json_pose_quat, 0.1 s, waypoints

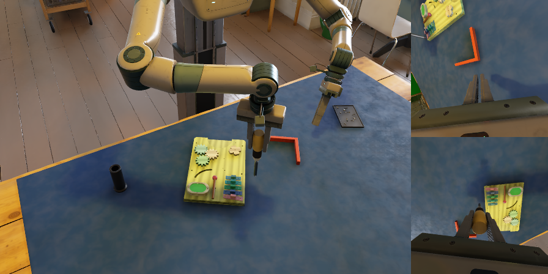R 634 -185 989, -4 8 -100, -74 -68 -2, 35. L 524 190 845, 24 -44 -86, -70 54 -47, 8. Base. Camera 1206 -673 1736, -64 34 -69, 47 88 0
{"right": {"position": [0.634, -0.185, 0.989], "rotation": [0.029, -0.914, 0.402, 0.037], "gripper": 0.035}, "left": {"position": [0.524, 0.190, 0.845], "rotation": [0.017, -0.403, 0.877, -0.260], "gripper": 0.008}, "base": [0.000, 0.000, 0.000]}

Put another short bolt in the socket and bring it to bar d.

{"right": {"position": [0.651, -0.243, 0.971], "rotation": [0.012, -0.915, 0.402, 0.012], "gripper": 0.000}, "left": {"position": [0.521, 0.232, 0.839], "rotation": [0.058, -0.198, 0.955, -0.215], "gripper": 0.009}, "base": [0.000, 0.000, -0.001]}
